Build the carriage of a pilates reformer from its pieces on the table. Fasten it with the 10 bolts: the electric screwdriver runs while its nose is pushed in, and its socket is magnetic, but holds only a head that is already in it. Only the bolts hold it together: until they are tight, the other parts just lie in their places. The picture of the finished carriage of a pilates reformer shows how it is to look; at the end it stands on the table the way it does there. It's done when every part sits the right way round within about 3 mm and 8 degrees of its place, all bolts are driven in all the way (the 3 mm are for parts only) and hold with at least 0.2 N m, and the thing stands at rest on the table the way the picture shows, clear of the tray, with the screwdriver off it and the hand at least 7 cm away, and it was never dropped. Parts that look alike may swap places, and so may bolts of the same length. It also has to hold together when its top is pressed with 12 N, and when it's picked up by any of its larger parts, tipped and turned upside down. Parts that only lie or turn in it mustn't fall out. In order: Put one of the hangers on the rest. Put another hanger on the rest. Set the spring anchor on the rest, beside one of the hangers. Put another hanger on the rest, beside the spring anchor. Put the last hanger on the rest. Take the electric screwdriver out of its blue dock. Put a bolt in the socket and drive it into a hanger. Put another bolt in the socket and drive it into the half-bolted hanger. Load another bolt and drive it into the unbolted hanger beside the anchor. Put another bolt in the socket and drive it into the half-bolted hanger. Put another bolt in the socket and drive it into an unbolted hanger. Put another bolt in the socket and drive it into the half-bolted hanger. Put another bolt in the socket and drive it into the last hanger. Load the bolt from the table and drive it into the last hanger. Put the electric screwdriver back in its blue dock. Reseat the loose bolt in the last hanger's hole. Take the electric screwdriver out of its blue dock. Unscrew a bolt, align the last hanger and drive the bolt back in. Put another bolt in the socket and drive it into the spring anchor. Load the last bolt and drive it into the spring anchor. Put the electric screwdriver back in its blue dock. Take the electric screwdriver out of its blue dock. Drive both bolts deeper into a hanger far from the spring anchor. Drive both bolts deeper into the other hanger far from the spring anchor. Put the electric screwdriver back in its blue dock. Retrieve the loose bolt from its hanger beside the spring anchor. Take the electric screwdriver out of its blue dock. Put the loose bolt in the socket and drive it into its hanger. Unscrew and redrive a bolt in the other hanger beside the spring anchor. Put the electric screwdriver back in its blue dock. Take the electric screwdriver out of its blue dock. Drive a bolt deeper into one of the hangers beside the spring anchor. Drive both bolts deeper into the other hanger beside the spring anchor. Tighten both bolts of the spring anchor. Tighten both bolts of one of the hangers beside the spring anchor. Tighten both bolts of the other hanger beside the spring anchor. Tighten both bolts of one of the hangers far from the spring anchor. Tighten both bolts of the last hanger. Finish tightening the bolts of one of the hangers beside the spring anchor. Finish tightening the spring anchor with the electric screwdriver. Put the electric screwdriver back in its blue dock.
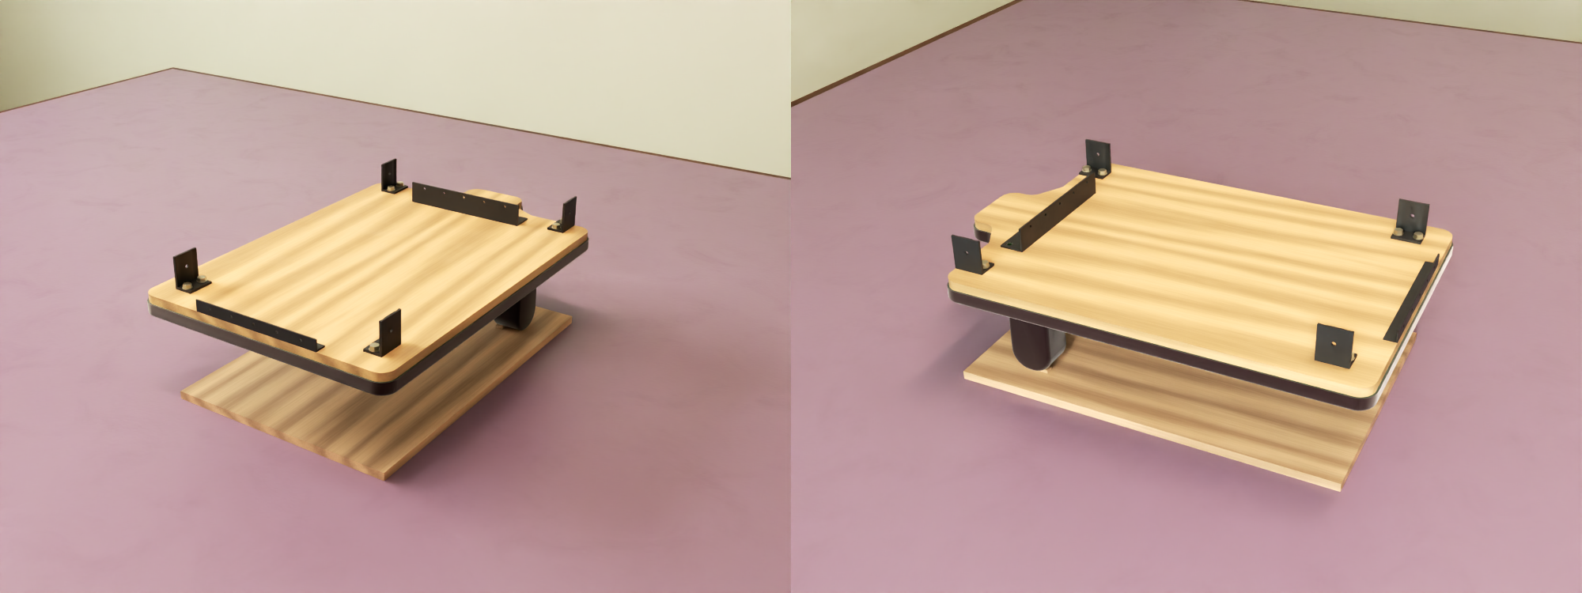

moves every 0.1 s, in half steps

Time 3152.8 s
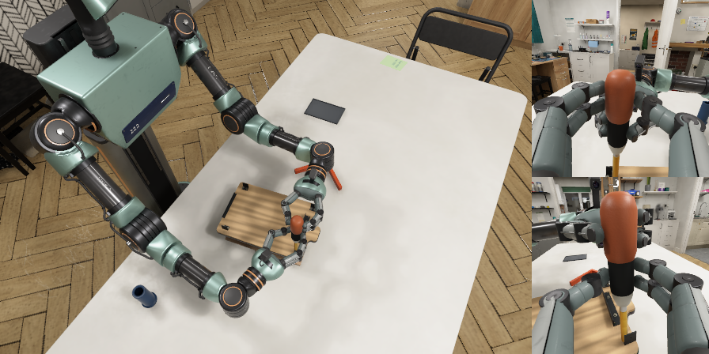C556 R510722352567501575575497433023t500481645i512521646m488521646e406715354 L512709354464498407407501536028t500522644i512477646m488477646e468713455

Lt500469485
hold
hold
hold
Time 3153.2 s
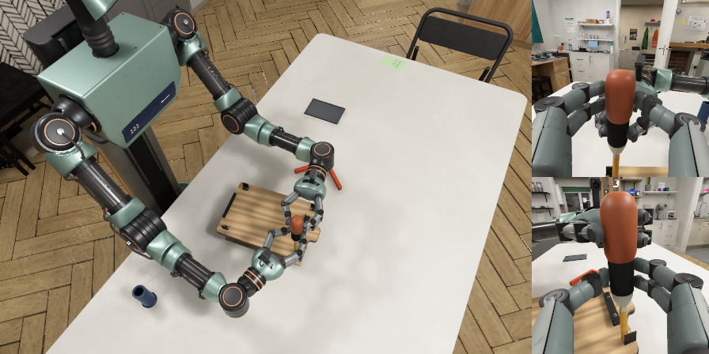C556 R510722352567501575575497433023t500481645i512521646m488521646e406715354 L512709354464498407407501536028t500522644i512477646m488477646e468713455

hold
Rm500473488
hold
hold
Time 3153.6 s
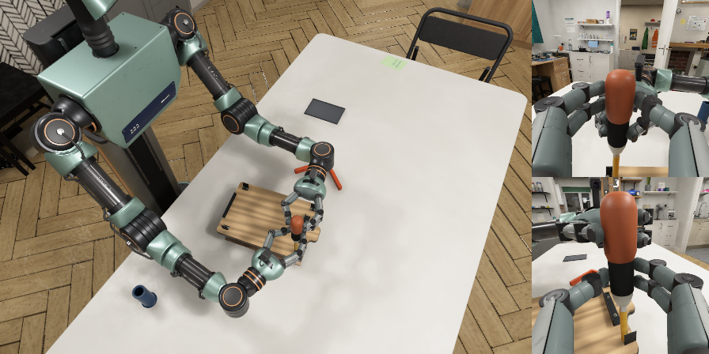C556 R510722352567501575575497433023t500481645i512521646m488521646e406715354 L512709354464498407407501536028t500522644i512477646m488477646e468713455

hold
hold
hold
hold
